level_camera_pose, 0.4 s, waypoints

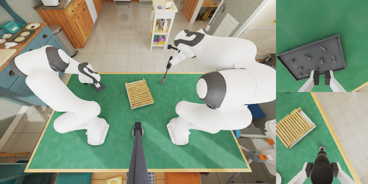R 293 552 648, -43 88 20, 43 0 90, 36. L -469 855 612, -1 100 1, -57 -1 82, 11. Head 0 60. Camera 1656, 0 87 50, 100 0 0
R573638412457588520543500590036 L383714403499600501443499582011 E500500

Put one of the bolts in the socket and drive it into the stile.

R573637412457588520543500590026
